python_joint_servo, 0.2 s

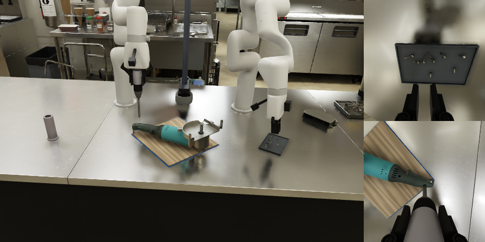R joints 6 -34 18 142 7 60 19, 383 -184 266, 18 1 -98, 0 -100 -1, 37. L joints -24 -9 14 154 -8 27 -122, 427 409 94, 12 12 -99, -87 49 -5, 15. Camera 1468 48 674, -88 -3 -48, -5 100 3
right.servo_j([0.101, -0.585, 0.313, 2.484, 0.124, 1.047, 0.326])
right.gripper.move(0.037)
left.servo_j([-0.415, -0.156, 0.240, 2.688, -0.132, 0.468, -2.136])
left.gripper.move(0.015)

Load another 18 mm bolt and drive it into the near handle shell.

right.servo_j([0.101, -0.585, 0.312, 2.481, 0.124, 1.051, 0.326])
right.gripper.move(0.000)
left.servo_j([-0.499, -0.051, 0.253, 2.671, -0.394, 0.374, -1.989])
